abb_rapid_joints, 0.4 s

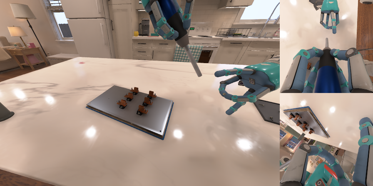R joints 23 38 -9 97 97 -95 -156, 406 -219 100, -16 79 -59, -99 -16 6, 0, tips 0 -4 110, 84 0 118, 0 4 111, -84 0 117. L joints 82 28 -55 86 -78 72 -58, 448 -63 260, -13 -60 -79, -58 -60 55, 23, tips 0 20 121, 17 0 122, 0 -17 121, -20 0 122. Torso joints 410. Base. Camera 166 7 261, 83 7 -56, 8 -100 0
T_ROB_R: MoveAbsJ [23.4,38.4,-9.3,97.0,97.0,-95.1,-155.9], vmax, fine, tool0;
T_ROB_R: g_MoveTo 0.0;
T_ROB_R: Set_thumb [0.0,-4.4,110.4];
T_ROB_R: Set_index [83.5,0.0,117.8];
T_ROB_R: Set_middle [0.0,4.3,110.6];
T_ROB_R: Set_ring [-84.0,0.0,117.5];
T_ROB_L: MoveAbsJ [82.0,28.3,-55.3,86.2,-78.3,72.3,-57.5], vmax, fine, tool0;
T_ROB_L: g_MoveTo 23.4;
T_ROB_L: Set_thumb [0.0,19.6,121.4];
T_ROB_L: Set_index [17.1,0.0,121.7];
T_ROB_L: Set_middle [0.0,-17.2,121.5];
T_ROB_L: Set_ring [-19.7,0.0,121.6];
Set_torso [409.9];
Set_base [0.0,0.0,0.0];

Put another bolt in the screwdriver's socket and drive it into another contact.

T_ROB_R: MoveAbsJ [22.8,36.5,-10.6,101.9,95.8,-93.3,-155.4], vmax, fine, tool0;
T_ROB_R: g_MoveTo 0.5;
T_ROB_R: Set_thumb [0.0,-2.3,108.9];
T_ROB_R: Set_index [83.8,0.0,117.6];
T_ROB_R: Set_middle [0.0,-0.1,107.5];
T_ROB_R: Set_ring [-84.3,0.0,117.3];
T_ROB_L: MoveAbsJ [81.8,28.4,-55.6,87.5,-78.7,71.8,-56.4], vmax, fine, tool0;
T_ROB_L: g_MoveTo 8.7;
T_ROB_L: Set_thumb [0.0,-8.5,101.8];
T_ROB_L: Set_index [-21.9,-2.0,87.7];
T_ROB_L: Set_middle [-1.0,21.8,88.5];
T_ROB_L: Set_ring [19.3,-2.0,90.6];
